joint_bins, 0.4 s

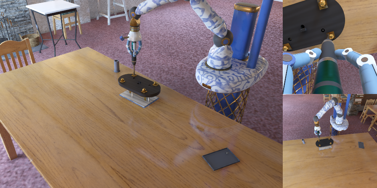R joints 43 35 -16 87 11 57 69, 367 -422 266, 2 -2 -100, -66 -75 1, 21, tips 0 -25 145, 15 8 146, -12 6 146. Torso joints 596. Base. Camera 1393 694 933, -59 -60 -54, -72 70 0

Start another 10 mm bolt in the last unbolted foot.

128 129 128 129 128 126 128 32 128 128 128 128 128 128 128 128 128 128 128 128 128
